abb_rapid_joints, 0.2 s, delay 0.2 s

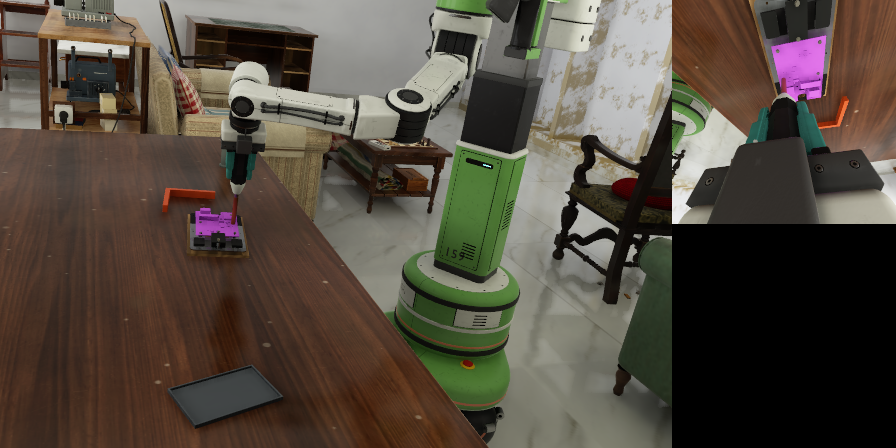R joints -17 72 82 73 -87 -89 -101, 805 -262 170, -21 -21 -95, 73 -69 0, 34. Torso joints 432. Base. Camera 1898 691 629, -79 -49 -36, -56 82 13
MoveAbsJ [-16.9,72.1,81.7,73.0,-87.4,-89.2,-101.2], vmax, fine, tool0;
g_MoveTo 34.2;
Set_torso [432.3];
Set_base [0.0,0.0,0.0];

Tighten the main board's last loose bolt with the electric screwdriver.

MoveAbsJ [-17.4,72.4,80.6,72.6,-88.5,-90.0,-100.6], vmax, fine, tool0;
g_MoveTo 0.0;
